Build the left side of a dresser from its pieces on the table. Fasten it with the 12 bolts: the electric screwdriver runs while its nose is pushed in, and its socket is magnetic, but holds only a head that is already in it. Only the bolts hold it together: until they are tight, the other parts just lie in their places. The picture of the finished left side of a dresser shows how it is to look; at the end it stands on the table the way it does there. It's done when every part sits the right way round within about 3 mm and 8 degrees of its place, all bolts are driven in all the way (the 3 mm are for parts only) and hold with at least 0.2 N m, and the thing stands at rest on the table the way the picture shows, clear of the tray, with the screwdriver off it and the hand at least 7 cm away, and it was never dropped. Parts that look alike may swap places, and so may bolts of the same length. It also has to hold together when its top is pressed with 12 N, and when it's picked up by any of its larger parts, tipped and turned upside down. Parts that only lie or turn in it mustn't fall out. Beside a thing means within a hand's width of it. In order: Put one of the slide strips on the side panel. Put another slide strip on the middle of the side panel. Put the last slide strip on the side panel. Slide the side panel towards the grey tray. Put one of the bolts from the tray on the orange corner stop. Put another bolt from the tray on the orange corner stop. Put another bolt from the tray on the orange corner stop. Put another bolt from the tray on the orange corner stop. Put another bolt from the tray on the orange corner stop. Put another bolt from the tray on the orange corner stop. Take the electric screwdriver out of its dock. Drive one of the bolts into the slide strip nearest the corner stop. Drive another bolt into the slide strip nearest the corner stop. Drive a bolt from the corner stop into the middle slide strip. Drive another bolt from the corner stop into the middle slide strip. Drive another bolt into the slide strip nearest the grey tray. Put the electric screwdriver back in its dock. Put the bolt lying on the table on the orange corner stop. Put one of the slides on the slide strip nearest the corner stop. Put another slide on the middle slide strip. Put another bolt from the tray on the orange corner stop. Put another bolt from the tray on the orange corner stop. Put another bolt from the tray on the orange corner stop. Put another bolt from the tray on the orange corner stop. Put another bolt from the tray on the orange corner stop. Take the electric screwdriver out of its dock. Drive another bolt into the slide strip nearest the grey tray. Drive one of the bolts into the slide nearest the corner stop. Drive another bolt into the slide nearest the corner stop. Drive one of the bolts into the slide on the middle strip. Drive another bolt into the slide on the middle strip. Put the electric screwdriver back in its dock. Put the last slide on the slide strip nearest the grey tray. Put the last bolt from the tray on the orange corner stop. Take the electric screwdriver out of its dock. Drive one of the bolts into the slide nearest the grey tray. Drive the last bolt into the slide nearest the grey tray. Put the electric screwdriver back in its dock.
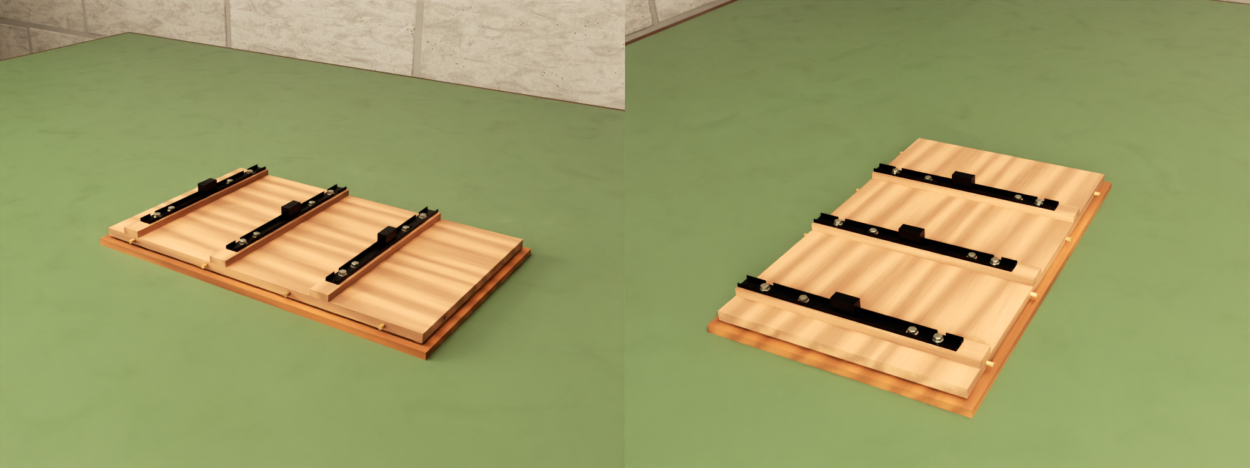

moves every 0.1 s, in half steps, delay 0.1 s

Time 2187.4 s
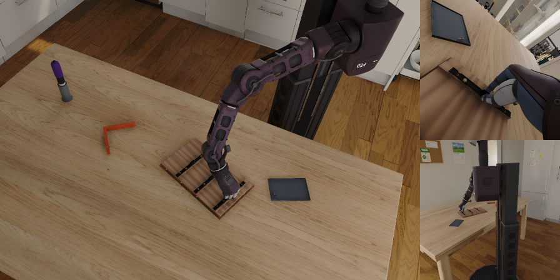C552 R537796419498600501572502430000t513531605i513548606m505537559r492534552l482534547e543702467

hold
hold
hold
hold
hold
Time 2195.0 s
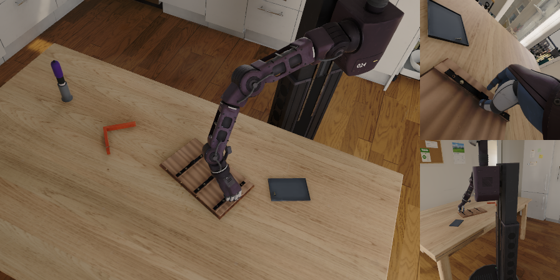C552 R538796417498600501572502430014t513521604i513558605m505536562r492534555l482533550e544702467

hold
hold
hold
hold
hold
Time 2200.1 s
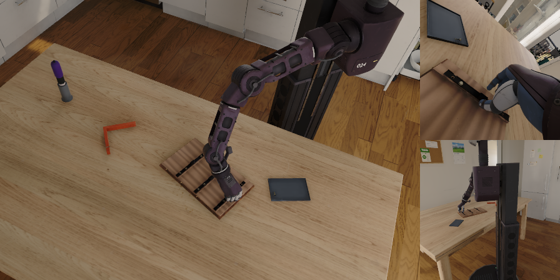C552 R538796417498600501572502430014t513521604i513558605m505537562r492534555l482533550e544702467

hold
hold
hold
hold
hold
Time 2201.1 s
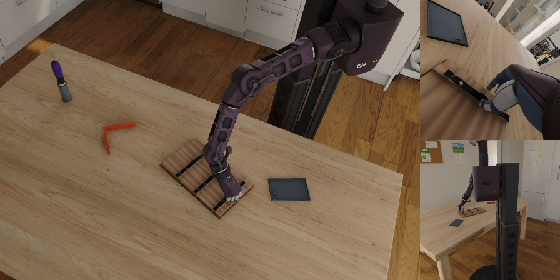C552 R538796417498600501572502430014t513521604i513558605m505537562r492534555l482533550e544702467

R500484504
R500472502
R502468502
R502468502
R502474502
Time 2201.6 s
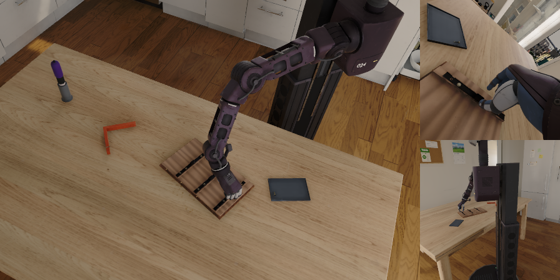C552 R538791417498600501572502430014t513521604i513558605m505537562r492534555l482533550e543697466

R502484500
hold
hold
hold
hold
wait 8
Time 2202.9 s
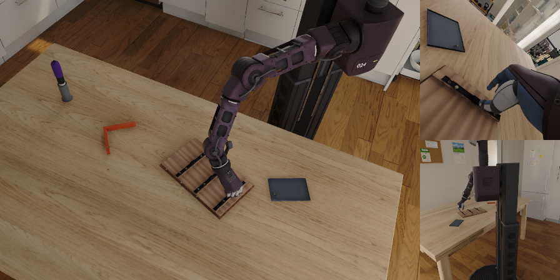C552 R538788417498600501572502430014t513521604i513558605m505537562r492534555l482533550e543693465

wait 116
B501501499
B503508494
B508519486
B513532477
B518543470
B522551464
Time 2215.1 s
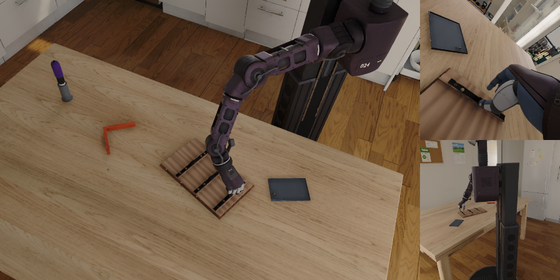C552 R540789421499600501569502428014t513521604i513558605m505537562r492534555l482533550e548693469

B525557459
R504498500 B527560456
B527561455
B526558458
B524554461
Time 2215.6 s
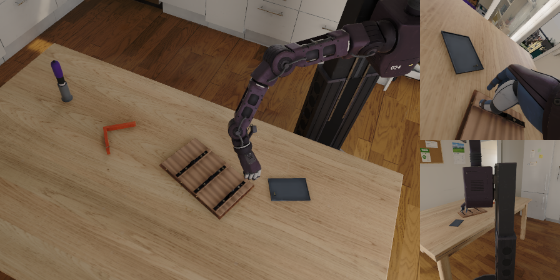C552 R558788437498600501558502419014t513521604i513558605m505537562r492534555l482533550e571693483

B520546466
B516536473
B511525482
B505513491
B504509493
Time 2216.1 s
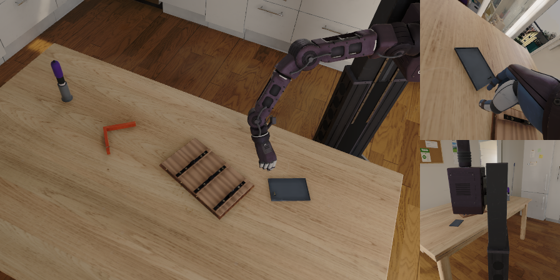C552 R572788446498600501549502413014t513521604i513558605m505537562r492534555l482533550e590693491

B510516487
B519529475
B526540467
B529544464
B527540467
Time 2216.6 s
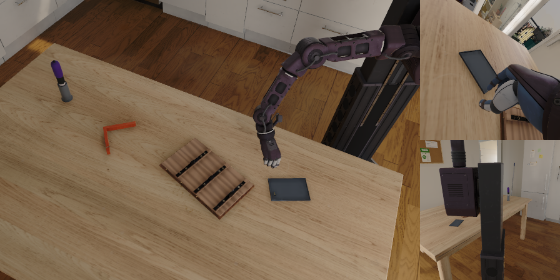C552 R578788450499600501543502410014t513521604i513558605m505537562r492534555l482533550e600692493

B520530474
B510516486
hold
hold
hold
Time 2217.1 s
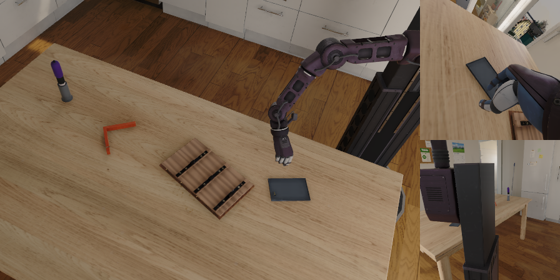C552 R587788453498600502536502407014t513521604i513558605m505537562r492534555l482533550e612693494

hold
hold
hold
hold
hold
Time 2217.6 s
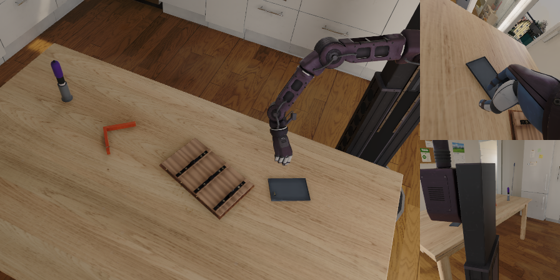C552 R587788453499600502536502407014t513521604i513558605m505537562r492534555l482533550e612693494

hold
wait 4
Rt499495501i499507501
Rt499484502i499518502
Rt500474500i500526499
Rt500474498i501524497
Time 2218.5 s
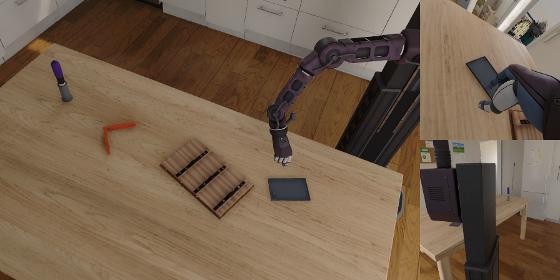C552 R587788453499600501536502407022t512516606i512565607m505537562r492534555l482533550e612693494

hold
Rt500491498
hold
hold
hold
hold
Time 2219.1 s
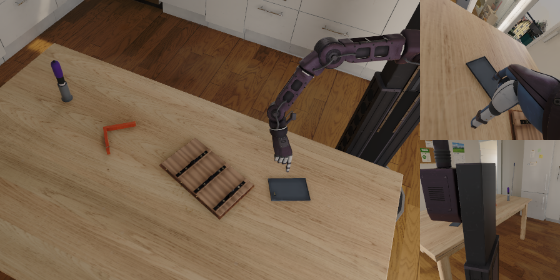C552 R587788453499600501536502407061t513490603i513589604m505537562r492534555l482533550e612693494

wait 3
R502498496502504500500t500508500i500493501
R501500488504516502500t500513497i500488497
R498500478506530504500t500515490i500488494
R496502470508544507500t500513487i500487486
R493502463508556507500t500511489i500490489
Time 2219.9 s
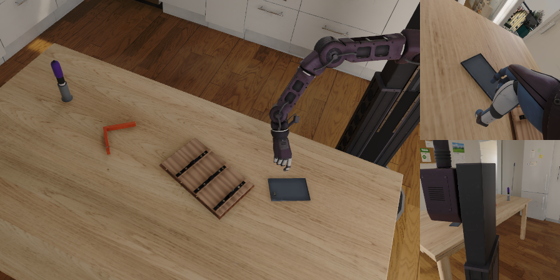C552 R586788450498600504523505403039t513504598i513575600m505537562r492534555l482533550e612692494

R493502459505564508500t501511494i501490493
R491500459501566510500t501511498i501490498
R493500463499566512500t501512500i501488500
R493500465497566512500t501509500i501488500
R494502467495566510500i501490500
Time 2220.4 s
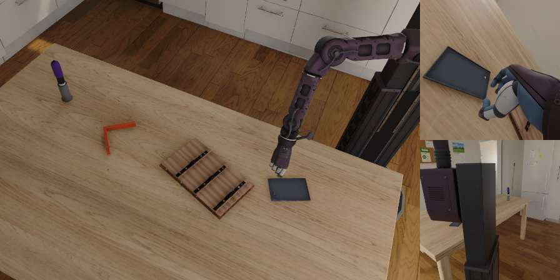C552 R584789441494599510470508405014t514521591i514558591m505537562r492534555l482533550e612690493

R494502469493566512500i501495500
R496502472491564509500t500504500i500496500
R496502474489564509500t499497500
R494502475487566509500t500503498i501491497m500500498r500500499l501500499
R496502478487566509500t501510494i503486492m500500497r500500497l500500498
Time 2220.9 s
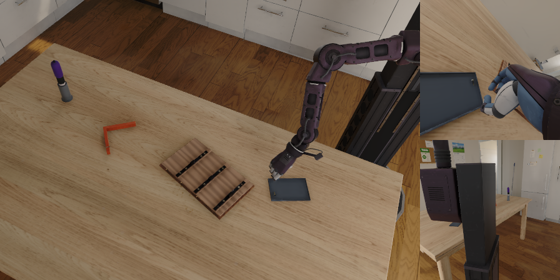C552 R582790433492599507425498434006t514525591i515550592m505537562r492534555l482533550e612697493

R498500480487564507500t502515492i503485490l501500498
R497500482487560507500t502511495i502493495m500500497l500500498
R497502484487554507500t500498504i498509505m500500502r500500502l500500501e518550479
R499510486489546507500r500500502
R499528490494532506500m500499503l500499502
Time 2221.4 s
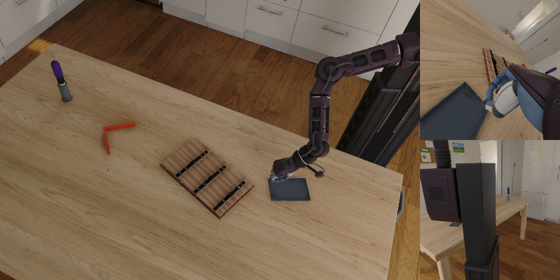C552 R580790428488599501403489480000t515532588i516544589m505536560r492534554l482533548e616710490

R500544494496518504500m500500502r500500501
R500544498498508502500t500499500i500501500l500500501
R502534500
hold
hold
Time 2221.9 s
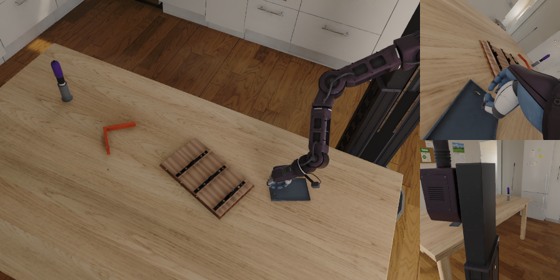C552 R580799427487599500401487492001t515529590i515550592m506536562r492534555l482533550e621721486

hold
R502500502
hold
hold
R502498500
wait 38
R502502498
R501510490
R501516486
R501518486
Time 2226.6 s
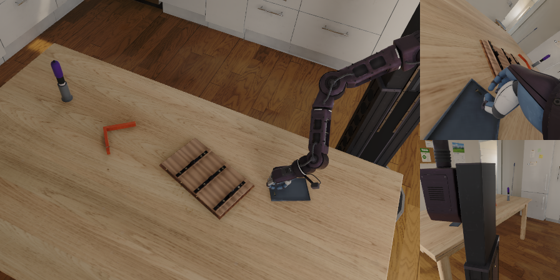C552 R580800427487599500401487492001t515529590i515550592m506536562r492534555l482533550e622722485

R503514490
R500512496
R502508498
hold
hold
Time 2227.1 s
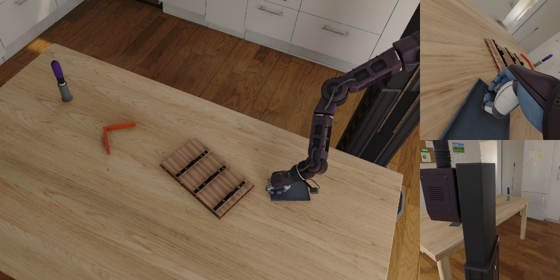C552 R579804425487599500401487492001t515529590i515550592m506536562r492534555l482533550e625726482

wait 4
Rt500502499i500499499
Ri500498499m500500498r500500499l500500499
R502500500500500498500r500500498l500500498
R504498498500500496500t500501500i500499500m500500498
R508498499501500492500m500500498
R508498499501500490500l500500499
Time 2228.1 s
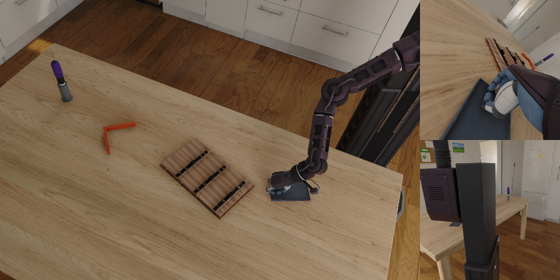C552 R580804424488599500401488492000t515531590i515548591m506536560r492534553l482533548e625726482

R508500501501500490500
R508500501501500490500t500501500r499500499
R508500501501500490500i500499500
R508500501501500490500
R508500501501500490500
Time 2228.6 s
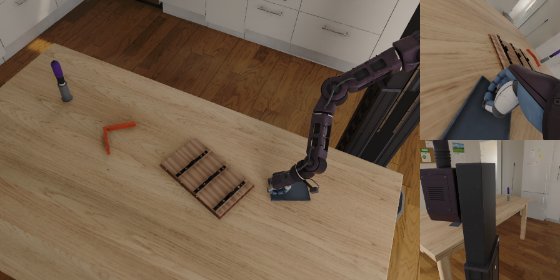C552 R582804424497600500400497492000t515532590i515548591m506536559r491534552l482533548e624725482

Rt500499501i500500501m500500502r500500502l500500501
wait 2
Rm500500502r500500502l500500501
hold
Ri500501501l501500501
Rt500505500i501496500l501500501
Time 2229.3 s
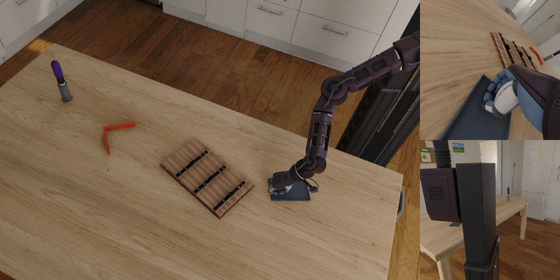C552 R582804424500600501400500492000t515531591i516547591m506536562r491534555l482533549e624724482

hold
Ri500495500
R502496500t500500499i500499499
R502500500t500503497i500497497m500500498r500500498l500500499
R502506500m500500497l500500498
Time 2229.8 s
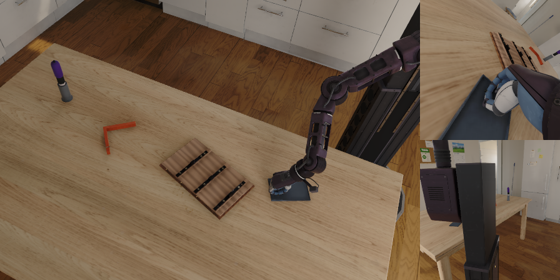C552 R582804424501600501400501492000t515533591i516545592m506536562r491534556l482533550e624724482

Rt501506497i501495498r500500497
Ri501495498m500500497l501500498
R502500500m500500497r500500498l501500498
Rt501504498r500500498
R502502500i500496498m500500498r500500498l500500498
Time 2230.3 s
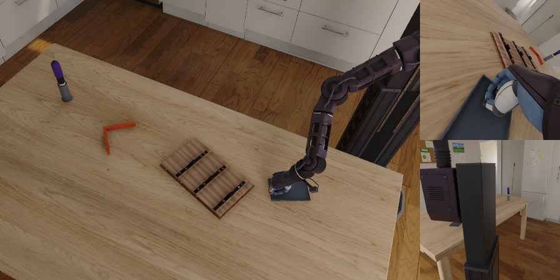C552 R582804424501600500400501492000t515534590i516545591m506536558r491534552l483533547e624725482

Rm500501498r500501498l500501499
Ri501496498m500501499
Rt500504499
hold
hold
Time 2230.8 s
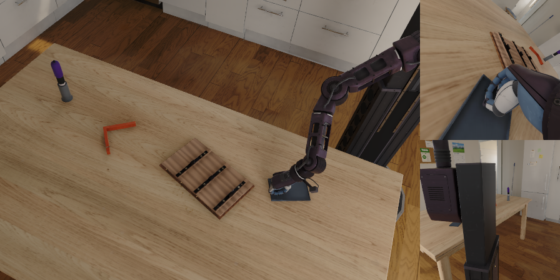C552 R582804424500600500400501492000t515534590i516545591m506537556r492534550l482534545e624725482

hold
Re513526509
hold
R502500502502500500500
R502494502
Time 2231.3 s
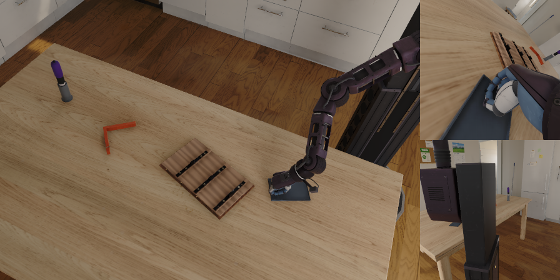C552 R582804424501600500400501492000t514534590i516545591m506537556r492534550l482534545e625727483

R502490502
R502486502r500501499
R502488500t501503498i500495497l500500499
R502492500t501504498m500500499r500501498
Ri501494497m500500498l500500498
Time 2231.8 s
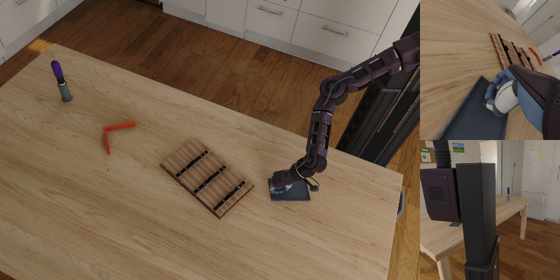C552 R583802424501600501400501492000t514534590i516545592m506537556r492535550l482534545e624726484

Ri501495497r500501498
R502498500m500500498l500501499
Rl500501499
Rr500500499
hold
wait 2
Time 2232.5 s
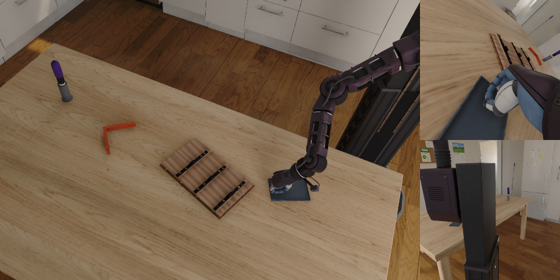C552 R583802424501600501400501492000t514534590i516544592m506537553r492536547l482535543e624726484

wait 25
R502494500
R502484500
R502470498
R502454500
R502446500i501494496
R500446502
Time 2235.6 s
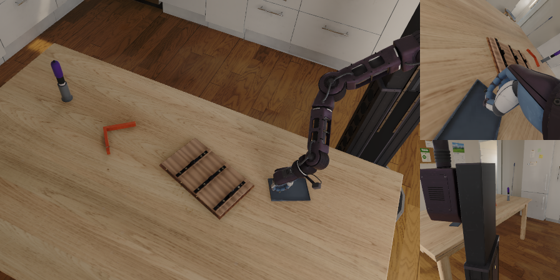C552 R583796424500600501400500492000t514534590i516544592m506537553r492536547l482535543e622723486

R502454500
R502462500
R502472500
R502484502
hold
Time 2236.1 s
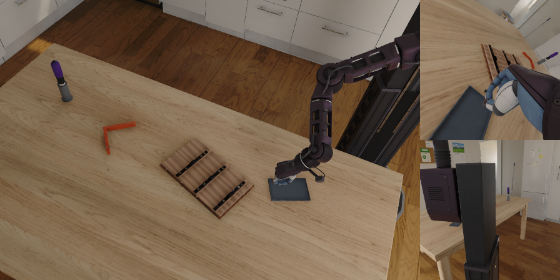C552 R582787424500600501400500492000t515534590i516544592m506537553r492536547l482535543e618716488

hold
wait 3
B499499500
B495491500
B490481500
B487475500
